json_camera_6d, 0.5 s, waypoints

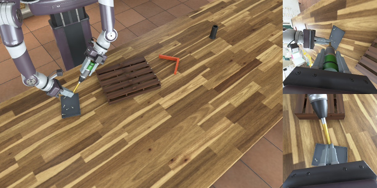R -365 -1 1205, 57 33 75, 51 58 -64, 1. L -277 -114 1175, -56 78 27, 66 23 72, 33. Base. Camera 1022, 1 -63 -77
{"right": {"position": [-0.365, -0.001, 1.205], "rotation": [0.646, -0.746, -0.159, 0.507, 0.576, -0.642], "gripper": 0.001}, "left": {"position": [-0.277, -0.114, 1.175], "rotation": [-0.504, -0.579, 0.641, 0.655, 0.227, 0.721], "gripper": 0.033}, "base": [0.000, 0.000, 0.000]}

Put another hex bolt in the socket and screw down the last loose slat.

{"right": {"position": [-0.363, -0.003, 1.205], "rotation": [0.640, -0.750, -0.166, 0.507, 0.576, -0.641], "gripper": 0.000}, "left": {"position": [-0.275, -0.116, 1.173], "rotation": [-0.501, -0.582, 0.641, 0.654, 0.231, 0.721], "gripper": 0.001}, "base": [0.000, 0.000, 0.000]}
